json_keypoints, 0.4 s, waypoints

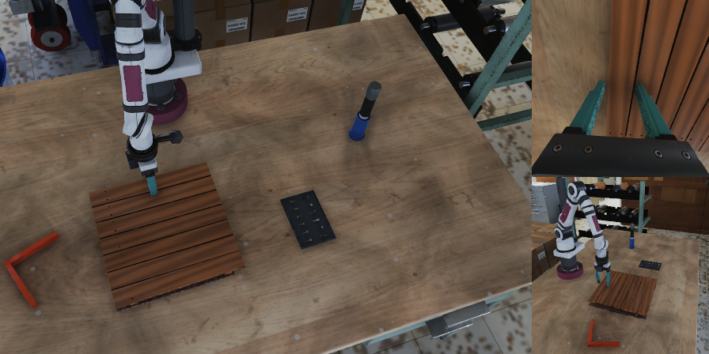R 288 -81 49, -1 1 -100, 100 3 -1, 50. Camera 1003 -117 1210, -47 24 -85, 32 94 8
{"arm": {"points": [289.2, -81.9, 169.1, 252.8, -82.0, 49.5, 322.8, -79.6, 48.7]}}

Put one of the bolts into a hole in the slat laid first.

{"arm": {"points": [294.9, -79.9, 179.2, 256.6, -78.7, 59.7, 329.7, -76.2, 58.7]}}
